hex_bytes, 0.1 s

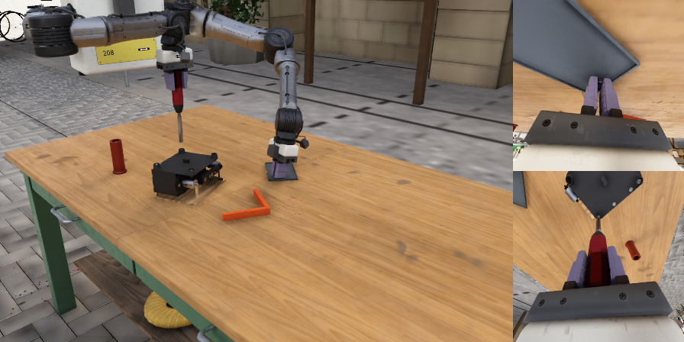R -243 291 1358, -1 100 1, -80 0 -60, 30. L 62 581 1353, -17 98 -10, 52 0 -85, 8. Base. Camera 1363, -1 39 92, 100 2 0

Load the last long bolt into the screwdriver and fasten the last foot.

800800800800800800FEE8017F57E6800800800FFF800800800
